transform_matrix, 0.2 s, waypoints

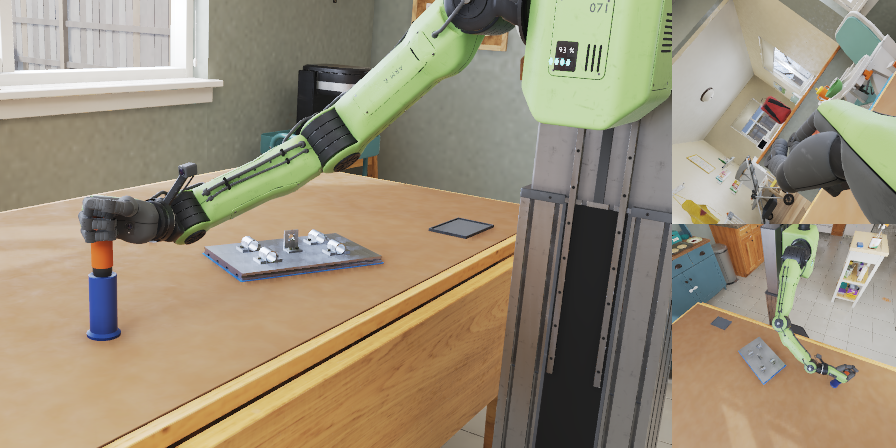R 542 -471 186, 71 70 8, 69 -72 11, 0, tips 35 65 102, 21 40 65, 6 39 65, -10 37 58. Base. Camera 1218 356 466, -80 -54 -25, -57 82 5
matrix: -0.136 0.686 0.714 0.542 0.027 -0.718 0.695 -0.471 0.990 0.114 0.079 0.186; gripper: 0.000; thumb: 0.035 0.065 0.102; index: 0.021 0.040 0.065; middle: 0.006 0.039 0.065; ring: -0.010 0.037 0.058
base: 0.000 0.000 0.000

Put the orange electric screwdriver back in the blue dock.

matrix: -0.136 0.687 0.714 0.542 0.030 -0.718 0.696 -0.470 0.990 0.116 0.077 0.186; thumb: 0.034 0.065 0.102; index: 0.021 0.041 0.065; middle: 0.006 0.040 0.064; ring: -0.010 0.037 0.059
